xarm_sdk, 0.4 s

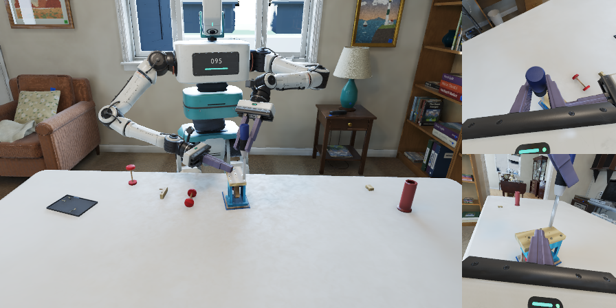R 489 -28 118, 64 75 -20, 76 -65 1, 0. L 576 -4 238, 52 -47 -71, -68 -73 -1, 30. Base. Camera 1511 -280 642, -89 22 -40, 24 97 0
right.set_servo_cartesian([488.8, -27.9, 117.6, 178.5, -78.3, 51.0])
right.set_gripper_position(0)
left.set_servo_cartesian([576.3, -3.9, 237.7, -179.1, -44.9, -43.6])
left.set_gripper_position(201)
base.move(0.0, 0.0, 0.0)

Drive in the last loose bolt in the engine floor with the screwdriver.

right.set_servo_cartesian([488.9, -27.9, 115.7, 178.9, -78.0, 50.7])
right.set_gripper_position(17)
left.set_servo_cartesian([576.6, -3.0, 230.5, -179.2, -44.6, -43.5])
left.set_gripper_position(0)
base.move(0.1, -0.1, 0.0)
